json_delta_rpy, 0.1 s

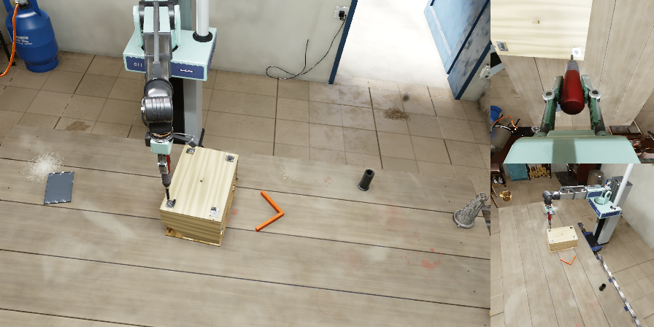R 746 188 342, 0 1 -100, 100 3 0, 31. Base. Camera 1569 442 1339, -66 -1 -75, -10 99 8

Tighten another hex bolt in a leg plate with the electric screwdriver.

{"arm": {"position": {"x": 0.3, "y": 0.1, "z": -1.4}, "grip": 0.22}}
